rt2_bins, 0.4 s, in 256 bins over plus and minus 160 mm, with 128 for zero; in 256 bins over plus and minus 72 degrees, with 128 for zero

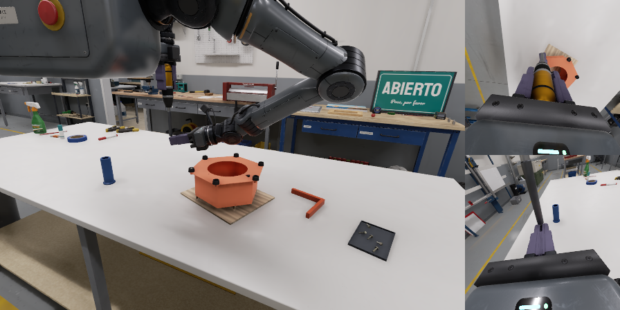R 291 -50 991, -6 98 -21, 100 6 0, 3. L 291 -38 1172, 0 0 -100, 97 -24 0, 35. Base. Camera -433 -428 1221, 92 21 -33, 23 -97 2

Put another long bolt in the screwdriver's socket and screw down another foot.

0 128 128 128 128 128 128 254 128 128 128 127 128 94 255 128 128 128
